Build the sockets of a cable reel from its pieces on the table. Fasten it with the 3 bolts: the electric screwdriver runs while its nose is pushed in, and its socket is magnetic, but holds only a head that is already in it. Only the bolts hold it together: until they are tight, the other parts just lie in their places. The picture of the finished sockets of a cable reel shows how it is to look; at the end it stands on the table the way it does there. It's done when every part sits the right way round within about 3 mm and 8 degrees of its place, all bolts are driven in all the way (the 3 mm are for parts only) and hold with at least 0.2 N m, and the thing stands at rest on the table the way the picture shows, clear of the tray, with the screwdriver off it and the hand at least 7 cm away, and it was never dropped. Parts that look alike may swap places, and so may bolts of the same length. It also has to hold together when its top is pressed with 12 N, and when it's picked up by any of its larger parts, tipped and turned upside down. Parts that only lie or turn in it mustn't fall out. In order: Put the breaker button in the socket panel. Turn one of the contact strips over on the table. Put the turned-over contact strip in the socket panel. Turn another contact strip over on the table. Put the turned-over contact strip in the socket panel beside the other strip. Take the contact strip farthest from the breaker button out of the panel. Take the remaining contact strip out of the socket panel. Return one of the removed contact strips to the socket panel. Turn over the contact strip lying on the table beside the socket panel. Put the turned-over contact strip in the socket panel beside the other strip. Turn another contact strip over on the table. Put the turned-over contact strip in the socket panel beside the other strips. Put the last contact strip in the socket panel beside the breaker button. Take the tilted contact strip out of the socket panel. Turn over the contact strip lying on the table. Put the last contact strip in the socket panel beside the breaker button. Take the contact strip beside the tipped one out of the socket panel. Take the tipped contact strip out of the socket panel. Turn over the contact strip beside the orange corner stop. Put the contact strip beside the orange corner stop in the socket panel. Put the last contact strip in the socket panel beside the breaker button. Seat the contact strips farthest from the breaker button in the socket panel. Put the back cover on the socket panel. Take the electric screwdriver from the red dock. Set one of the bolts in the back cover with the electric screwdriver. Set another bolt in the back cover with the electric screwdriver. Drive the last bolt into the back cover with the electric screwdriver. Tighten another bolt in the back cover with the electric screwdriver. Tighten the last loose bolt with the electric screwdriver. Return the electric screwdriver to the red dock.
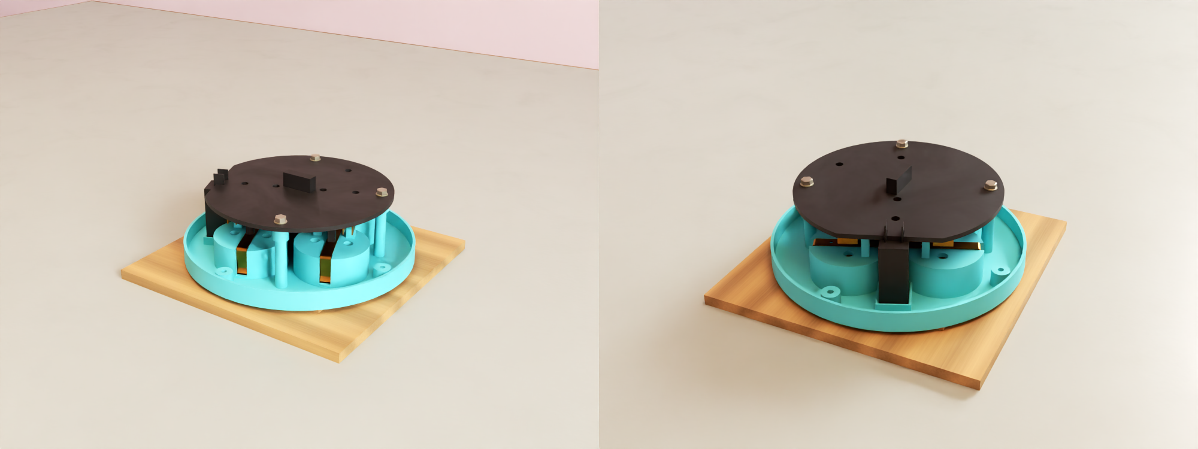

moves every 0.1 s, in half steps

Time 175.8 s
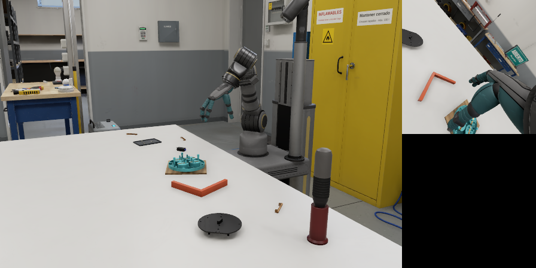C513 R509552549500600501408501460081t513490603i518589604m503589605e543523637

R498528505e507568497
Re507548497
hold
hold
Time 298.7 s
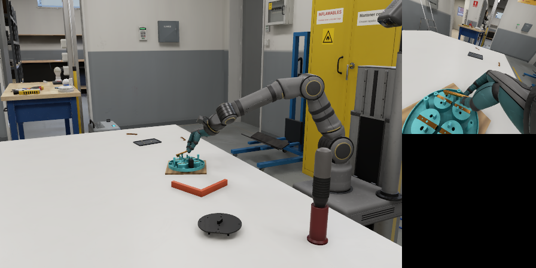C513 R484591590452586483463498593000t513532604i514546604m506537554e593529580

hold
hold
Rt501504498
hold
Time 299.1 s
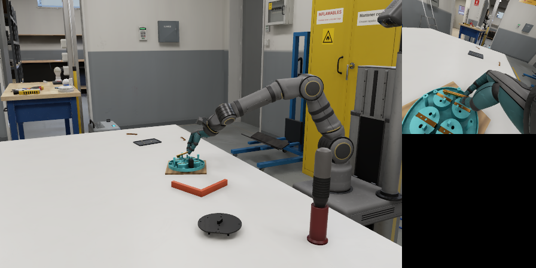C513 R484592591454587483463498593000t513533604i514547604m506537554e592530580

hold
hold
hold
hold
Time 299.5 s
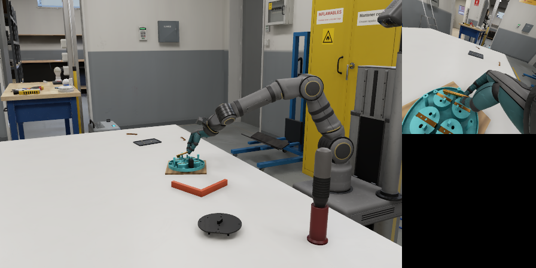C513 R484592590454587483463498593000t513533603i514547604m506537554e592530580

hold
Rt500503499
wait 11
Rt501503499
hold
hold
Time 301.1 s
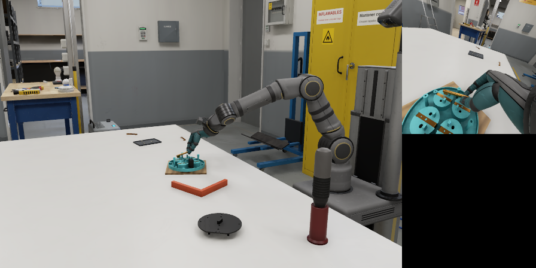C513 R484592590454587483463498593000t514532603i514547604m506537554e592530580

hold
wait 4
R498500501503502501500
R499500498510502509500
R500500496519502516500
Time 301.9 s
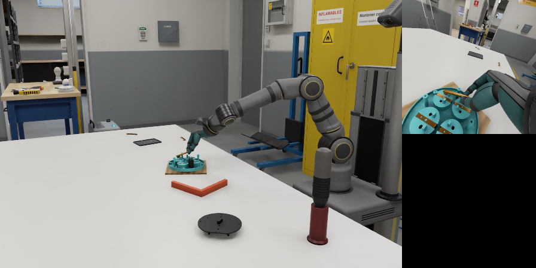C513 R484592591453587485463496593000t514532603i514547604m506537554e592530579

R502500495527496519500
R500500496535490516500
R500500496537486511500
R500500496535486505500
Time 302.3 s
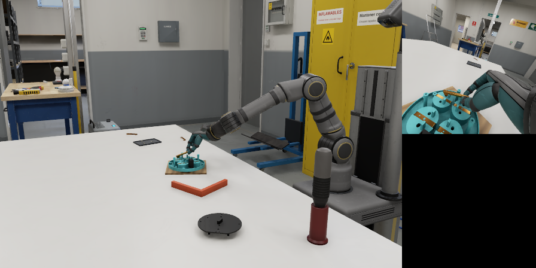C513 R484592590445583498461476589000t514532603i514547604m506537554e594529576

R499502498525490498500
R498502501517496493500
R498502501508504493500i501496499
R497500499504510494500
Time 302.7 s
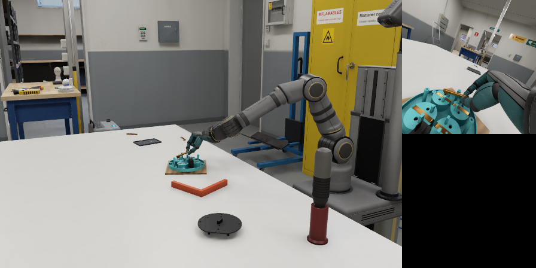C513 R484592590447584506457467584000t514532603i514546604m506537554e593530575

R499500498503514497500
R499500498504516498500
R499500498504518498500
R499500498504518498500
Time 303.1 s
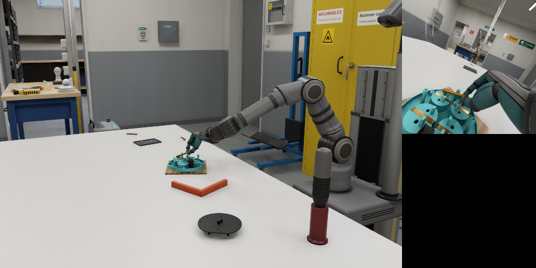C513 R484592590449585512464466587000t514532603i514546604m506537554e591532573

R498500501498516496500
R498502501493514494500
R499500503486512493500
R499500503480510489500
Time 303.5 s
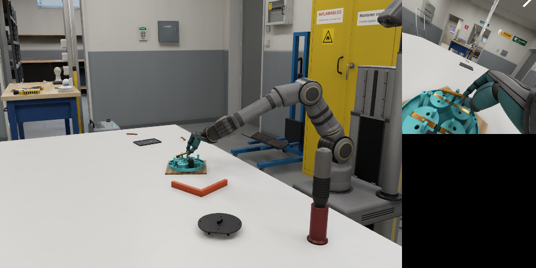C513 R484592590452587514471469590000t514532603i514546604m506537554e588533572

R497498503473510487500
R497498503471510486500
R497498503472508485500
R499498503477508486500
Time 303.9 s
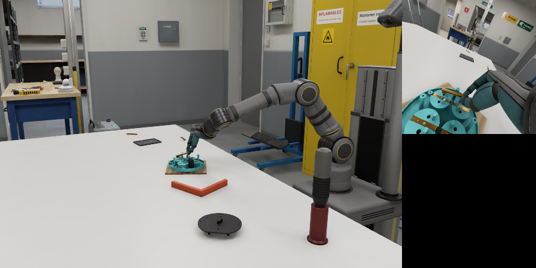C513 R484592590459591503474485596000t514532603i514546604m506537554e587534575

R499498503481508484500
R497500503481508484500
R497500503479506485500
R498498505480502487500
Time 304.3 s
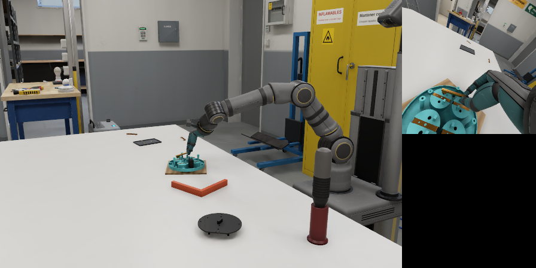C513 R484592590468594494478499598000t514532603i514546604m506537554e584536577

R499498503495492493500
R500498500515482500500
R500500496531478507500
R500500496532482509500
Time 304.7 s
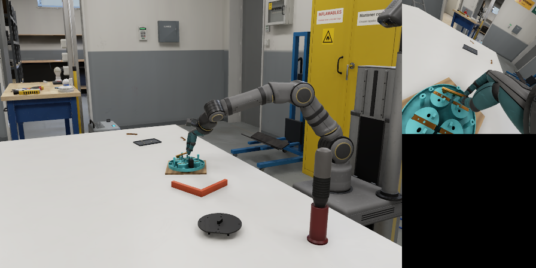C513 R484592591470595495471496596000t514532603i514546604m506537554e584535577

R499502498512494502500
R499500503489504494500
R498500505471512488500
R500500504469512487500
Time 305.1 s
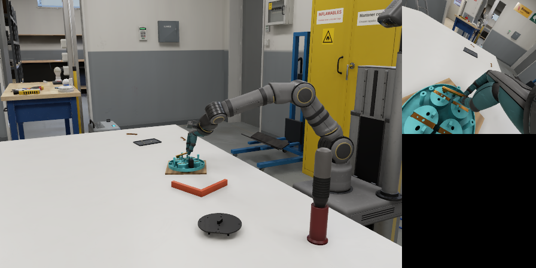C513 R484592591471596495470496595000t514532603i514546604m506537554e584535577

R501500502489504494500
R502500499512494502500
R502500495530486510500
R502500495532484509500
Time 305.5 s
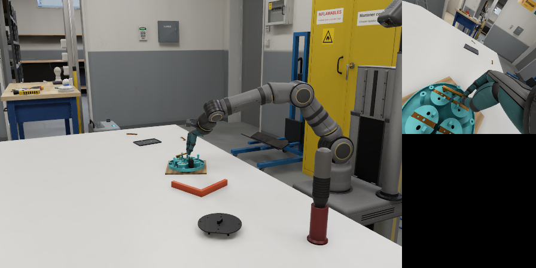C513 R484593591472596495470496595000t514532603i514546604m506537554e584535577

R499500498512492502500
R499498503489504494500
R498498505470514490500
R498500505468514491500
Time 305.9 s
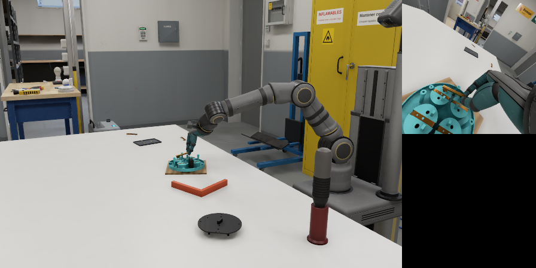C513 R484593591473596495469496595000t514532603i514546604m506537554e584535577

R499502503487504499500
R500502500507494506500
R501502497515492509500
hold
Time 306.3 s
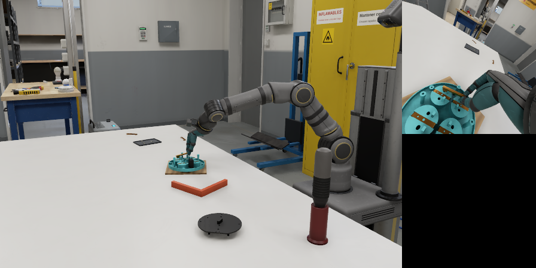C513 R484593591472596493469498595000t514532603i514546604m506537554e584535577

hold
hold
hold
hold
hold
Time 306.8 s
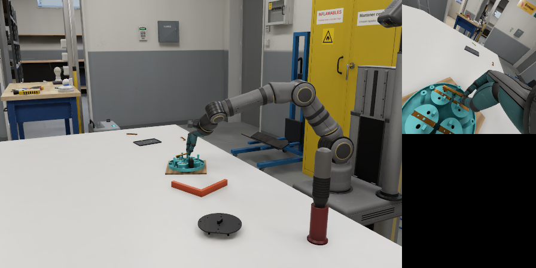C513 R484593591471595494469496595000t514532603i514546604m506537554e585535577

hold
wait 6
Rt501503500
hold
hold
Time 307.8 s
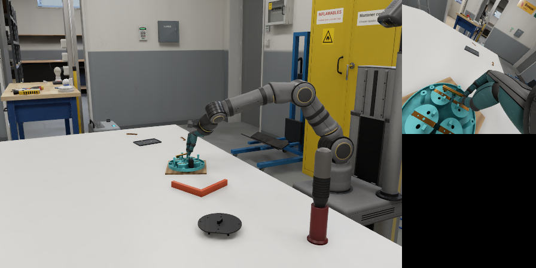C513 R484593591471595494469496595000t514532604i514546604m506537554e585535577

Rt501504499i500496499
hold
hold
Rt501505499
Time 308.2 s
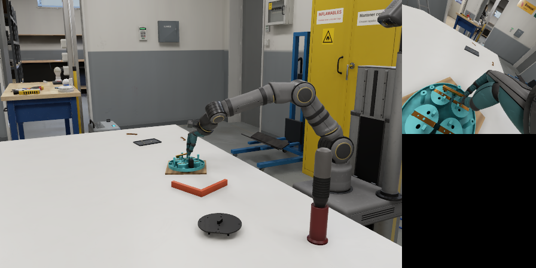C513 R484593591471595494469496595000t514532604i514546605m506537554e585535577

hold
Ri501495499
hold
Ri501494498
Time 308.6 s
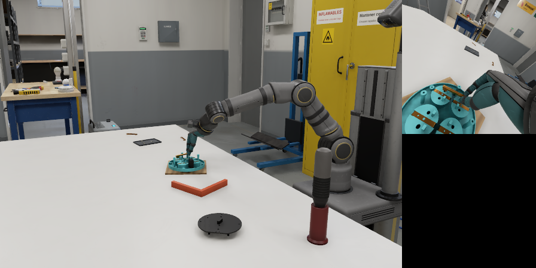C513 R484593591471595494469496595000t514532604i514546605m506537554e585535577

Rt501506498
Ri501494498
hold
R500498500500498500500t500504499i500496499
